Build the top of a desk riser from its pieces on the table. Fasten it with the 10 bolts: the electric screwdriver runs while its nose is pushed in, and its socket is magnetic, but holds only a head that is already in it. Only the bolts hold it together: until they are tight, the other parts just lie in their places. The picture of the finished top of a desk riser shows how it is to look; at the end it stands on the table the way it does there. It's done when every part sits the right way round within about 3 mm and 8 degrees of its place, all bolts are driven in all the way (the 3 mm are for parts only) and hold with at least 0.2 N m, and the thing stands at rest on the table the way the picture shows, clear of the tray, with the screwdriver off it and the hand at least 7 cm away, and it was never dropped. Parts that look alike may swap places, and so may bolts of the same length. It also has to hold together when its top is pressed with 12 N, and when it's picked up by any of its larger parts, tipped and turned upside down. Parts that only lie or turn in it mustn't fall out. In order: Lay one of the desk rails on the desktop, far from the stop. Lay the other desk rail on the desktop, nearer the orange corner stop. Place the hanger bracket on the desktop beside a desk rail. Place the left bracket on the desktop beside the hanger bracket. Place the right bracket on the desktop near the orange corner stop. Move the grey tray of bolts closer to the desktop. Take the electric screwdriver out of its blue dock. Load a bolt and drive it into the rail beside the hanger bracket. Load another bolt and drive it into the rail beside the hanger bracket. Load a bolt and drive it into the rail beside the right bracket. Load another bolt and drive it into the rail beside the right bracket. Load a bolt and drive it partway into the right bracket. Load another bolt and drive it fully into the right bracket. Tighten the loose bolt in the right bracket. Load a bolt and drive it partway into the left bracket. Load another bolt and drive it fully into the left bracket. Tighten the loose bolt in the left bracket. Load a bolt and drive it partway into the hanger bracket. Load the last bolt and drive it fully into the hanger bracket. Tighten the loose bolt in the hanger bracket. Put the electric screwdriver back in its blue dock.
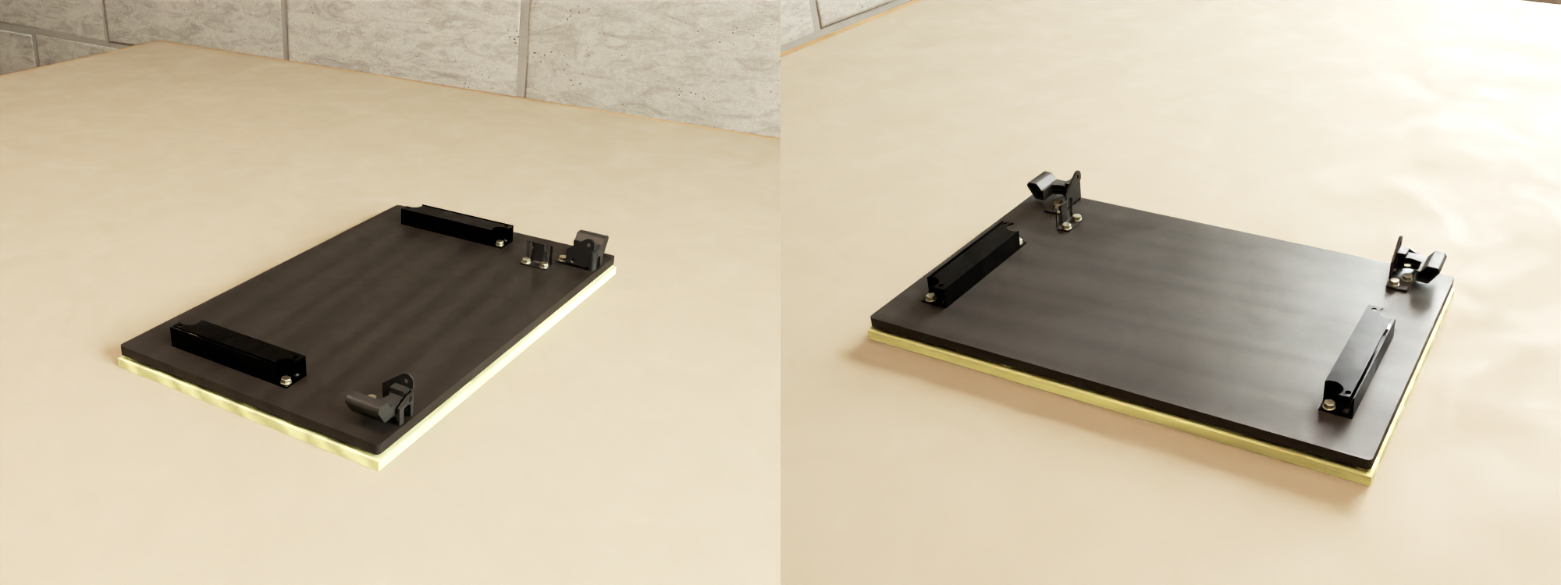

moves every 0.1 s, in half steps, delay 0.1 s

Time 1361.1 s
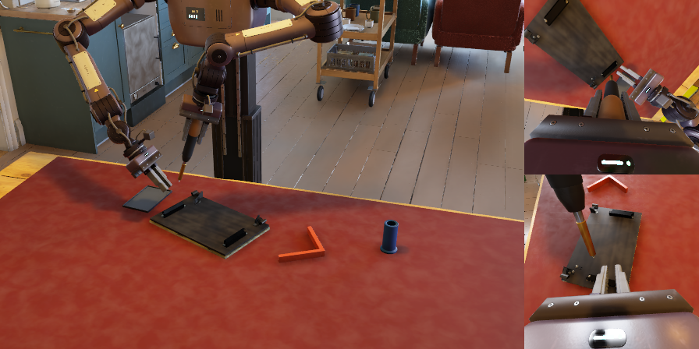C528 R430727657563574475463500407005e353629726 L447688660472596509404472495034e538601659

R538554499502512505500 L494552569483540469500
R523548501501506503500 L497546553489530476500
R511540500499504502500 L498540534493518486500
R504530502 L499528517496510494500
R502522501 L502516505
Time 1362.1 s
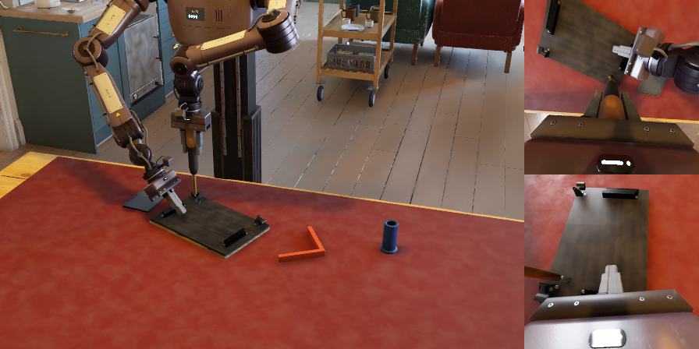C528 R438747656557576470454500411000e366641722 L446705676499600498405500530034e510606656

R501504503
R501504503
R502504501
R502504501
R501506503
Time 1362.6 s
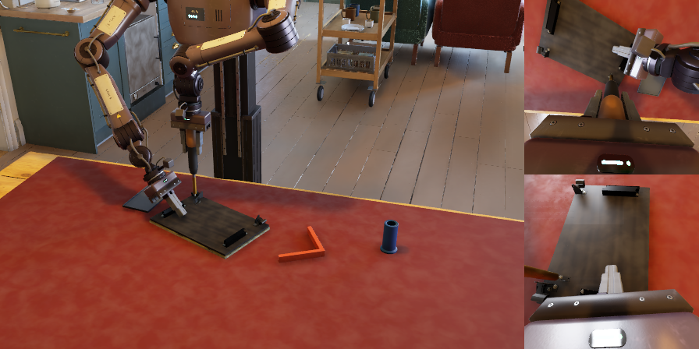C528 R438748656557576470454500411000e367642722 L445705676499600498405500530034e510606656

hold
R501508503
hold
hold
hold
hold
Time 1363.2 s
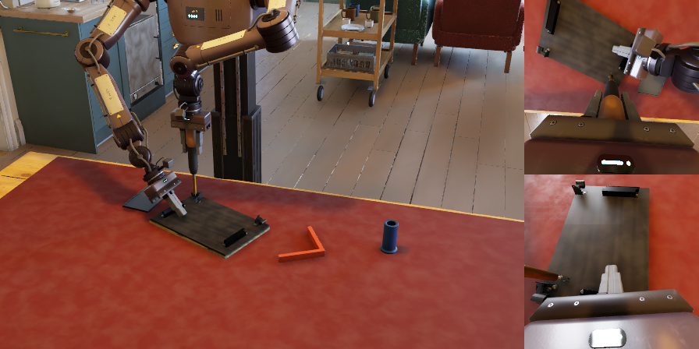C528 R438748656558576470454500411000e367642722 L445705676499600498405500530034e510606656

hold
hold
hold
hold
hold
hold
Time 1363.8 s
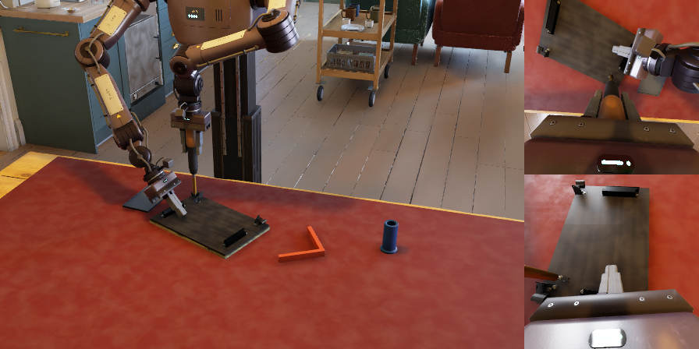C528 R438748656558576470454500411000e367642722 L445705676499600498405500530034e510606656

hold
hold
hold
hold
hold
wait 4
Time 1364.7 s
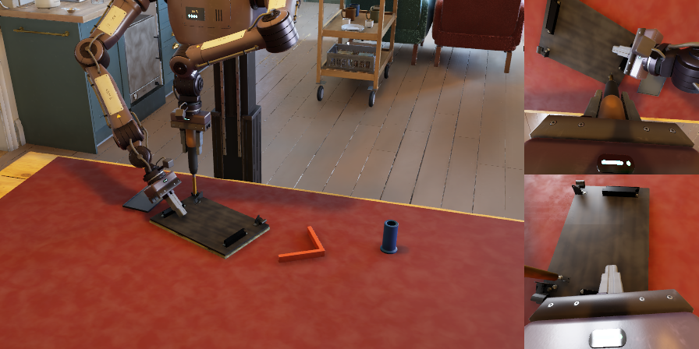C528 R438748656558576470454500411000e367642722 L445705676499600498405500530034e510606656

hold
hold
hold
hold
hold
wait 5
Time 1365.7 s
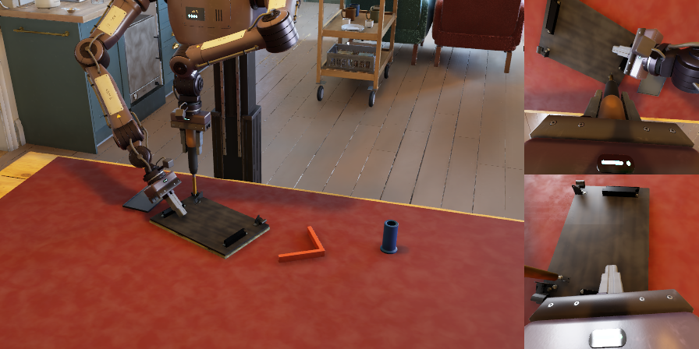C528 R438748656558576470454500411000e367642722 L445705676499600498405500530034e510606656

hold
hold
hold
hold
hold
hold
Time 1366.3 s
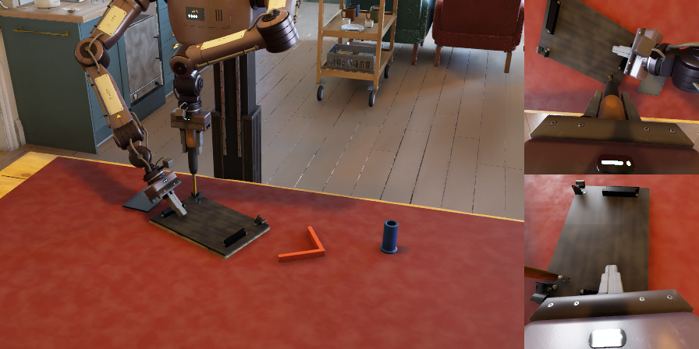C528 R438748656558576470454500411000e367642722 L445705676499600498405500530034e510606656

hold
hold
hold
hold
hold
hold
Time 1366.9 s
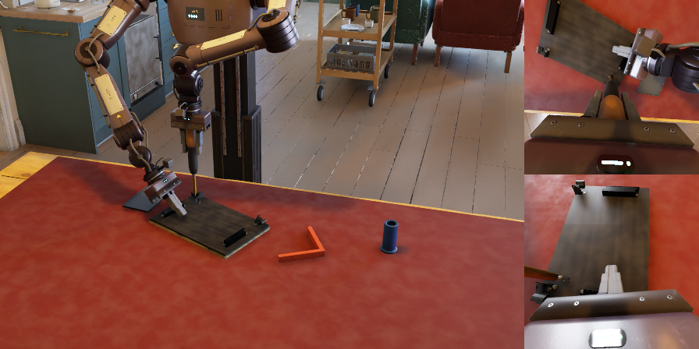C528 R438748656558576470454500411000e367642722 L445705676499600498405500530034e510606656

hold
hold
hold
hold
hold
hold
